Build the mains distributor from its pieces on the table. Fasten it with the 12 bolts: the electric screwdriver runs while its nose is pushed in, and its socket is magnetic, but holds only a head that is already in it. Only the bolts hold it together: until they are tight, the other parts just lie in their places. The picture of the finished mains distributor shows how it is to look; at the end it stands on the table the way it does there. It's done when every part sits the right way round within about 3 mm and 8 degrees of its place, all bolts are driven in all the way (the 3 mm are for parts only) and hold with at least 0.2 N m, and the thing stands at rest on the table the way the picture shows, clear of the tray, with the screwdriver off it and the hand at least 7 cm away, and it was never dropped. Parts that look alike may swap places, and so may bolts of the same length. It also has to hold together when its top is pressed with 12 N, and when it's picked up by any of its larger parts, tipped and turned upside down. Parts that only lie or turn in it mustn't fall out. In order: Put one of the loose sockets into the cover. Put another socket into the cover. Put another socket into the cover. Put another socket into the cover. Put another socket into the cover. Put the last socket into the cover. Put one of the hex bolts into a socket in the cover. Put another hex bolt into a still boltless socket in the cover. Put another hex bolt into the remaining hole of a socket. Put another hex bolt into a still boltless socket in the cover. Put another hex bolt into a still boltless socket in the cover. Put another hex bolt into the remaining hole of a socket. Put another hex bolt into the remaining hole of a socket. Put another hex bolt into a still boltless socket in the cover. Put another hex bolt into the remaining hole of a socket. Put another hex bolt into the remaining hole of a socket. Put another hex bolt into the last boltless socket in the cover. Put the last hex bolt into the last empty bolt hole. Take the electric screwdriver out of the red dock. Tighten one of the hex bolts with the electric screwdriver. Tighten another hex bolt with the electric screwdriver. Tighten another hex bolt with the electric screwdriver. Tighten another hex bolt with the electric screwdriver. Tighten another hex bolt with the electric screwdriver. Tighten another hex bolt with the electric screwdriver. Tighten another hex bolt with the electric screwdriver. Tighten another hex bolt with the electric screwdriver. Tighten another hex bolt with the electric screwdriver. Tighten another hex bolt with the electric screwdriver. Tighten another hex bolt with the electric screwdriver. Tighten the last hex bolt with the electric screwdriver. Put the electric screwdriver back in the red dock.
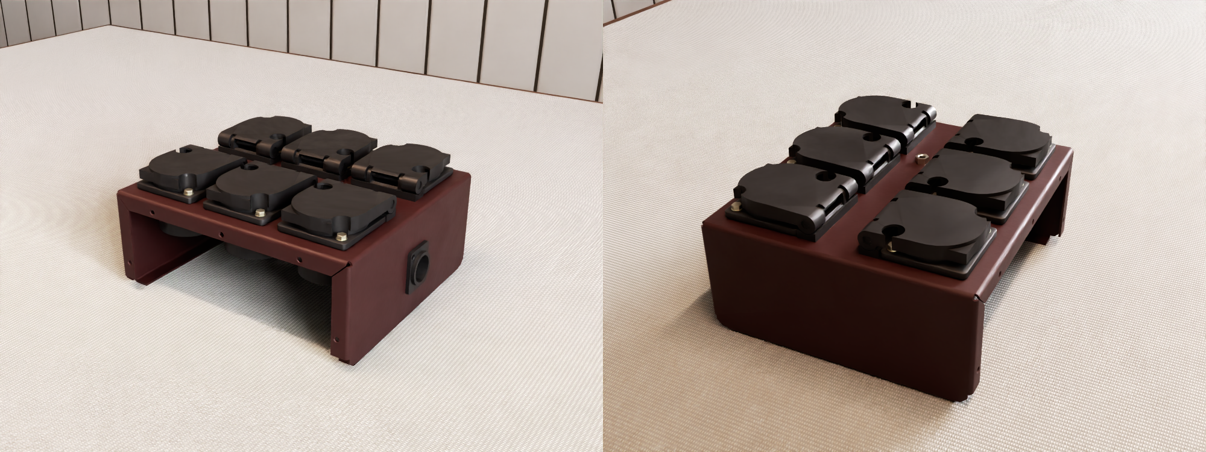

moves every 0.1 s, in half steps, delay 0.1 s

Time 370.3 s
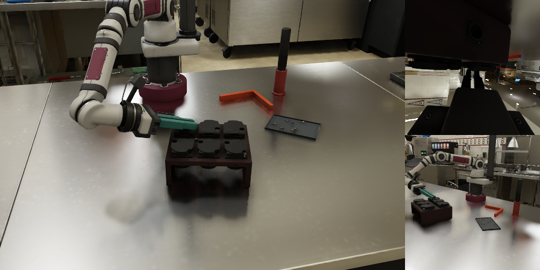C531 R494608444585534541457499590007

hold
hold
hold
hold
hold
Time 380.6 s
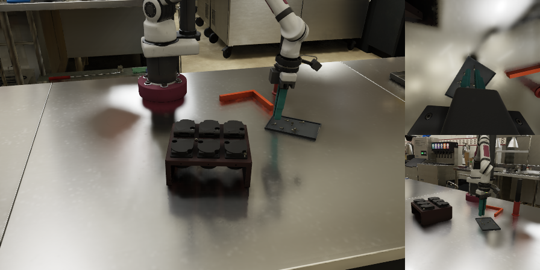C531 R555627488492600499497500600009

R503510503
R501506502
R500506500
R500504500
hold
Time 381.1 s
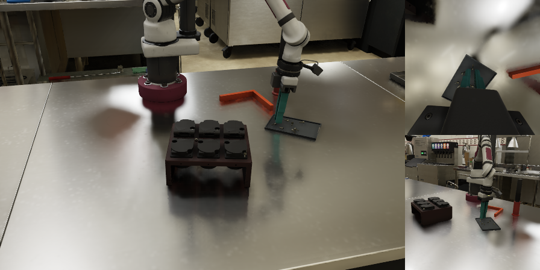C531 R555630489492600499497501600009

hold
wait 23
R505502503501502502500
R514506507501506502500
R512510505
R506512500
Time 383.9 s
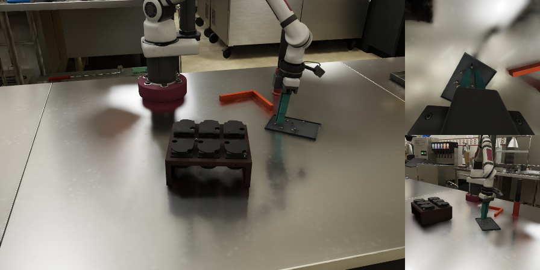C531 R557631490491600500500500600009

R502510496
R499504493
R495500494
R490500498
hold
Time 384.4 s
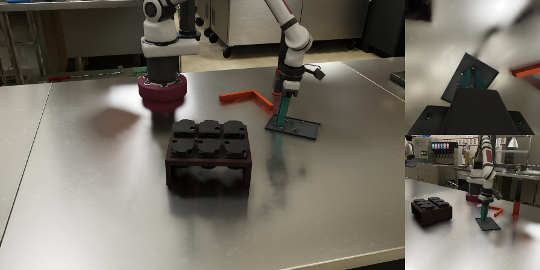C531 R556632489491600500500500600009

R496502501
hold
R500502500
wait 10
R500498500
R498496501
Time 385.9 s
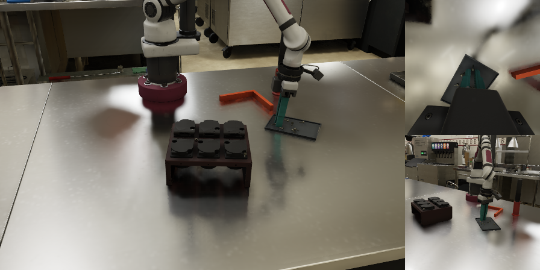C531 R556632489491600500500500600009

hold
R500504500
hold
hold
R500502500
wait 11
R500502500500500500503
R500502500500500500503
R500502500500500500503
R500502500498500501503
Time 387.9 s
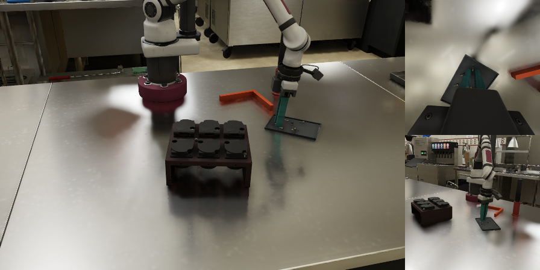C531 R556633489491600500500500600009

R500502500498500501503
R498502501500500500495
hold
hold
hold
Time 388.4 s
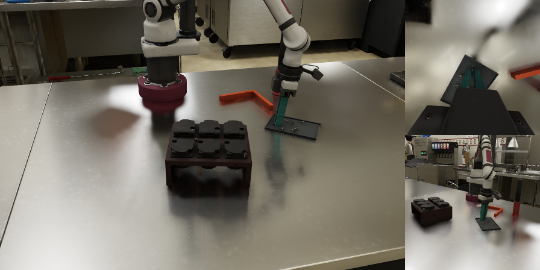C531 R556633489491600499500501600007

hold
R500502500500500500497
hold
hold
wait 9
R499494498
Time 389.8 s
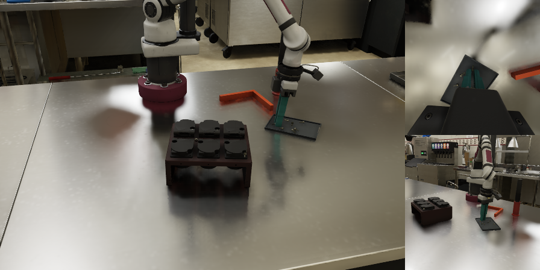C531 R555632489491600499500501600006

R495480494503498500500
R481466487508496503500
R462460480515494508500
R445458473525492507500
R431458467534490505500
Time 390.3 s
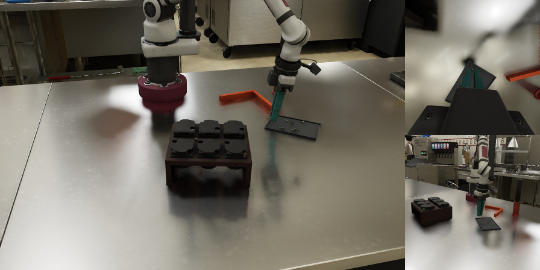C531 R548624485487599510496490599006

R423460463543488500500
R419464462546488492500
R418466460547488481500
R419468462546490473500
R423470463541492465500
